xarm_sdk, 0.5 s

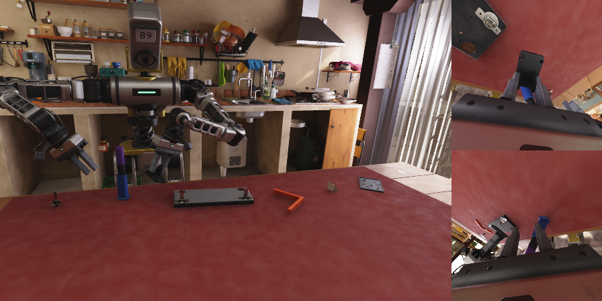R 381 -211 923, 0 58 -81, -52 -69 -50, 32. L 385 12 904, 1 -41 -91, 48 -80 37, 30. Base. Camera 1375 -46 1274, -91 30 -29, 30 95 3
right.set_servo_cartesian([381.3, -210.6, 922.9, -148.5, 17.3, -26.3])
right.set_gripper_position(249)
left.set_servo_cartesian([385.5, 12.1, 904.3, 158.1, 11.1, 26.5])
left.set_gripper_position(235)
base.move(0.0, 0.0, 0.0)

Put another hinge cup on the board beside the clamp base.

right.set_servo_cartesian([330.1, -298.6, 888.8, -175.0, 11.9, -68.5])
left.set_servo_cartesian([379.9, 118.5, 877.0, 177.9, 4.9, 69.4])
left.set_gripper_position(158)
